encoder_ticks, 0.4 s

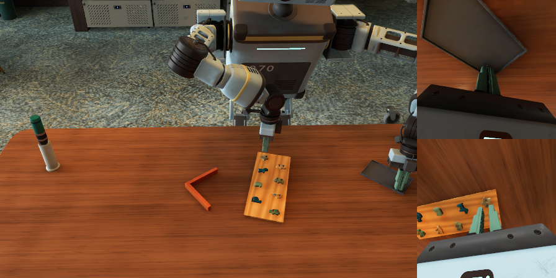R joints 134 17 -121 121 -91 60 25, 369 -55 63, 0 0 -100, -97 26 0, 12. L joints 120 64 -116 101 -100 53 -157, 528 375 17, 23 -7 -97, 30 95 0, 2. Torso joints 384. Base. Camera 1353 -278 893, -78 1 -63, 2 100 0
3567,2238,672,3422,1015,2731,2336,12,3412,2773,732,3193,908,2647,264,2,384,0,0,2048

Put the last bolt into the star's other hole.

3567,2253,676,3421,1015,2721,2319,12,3424,2779,739,3204,913,2663,271,0,384,0,0,2048
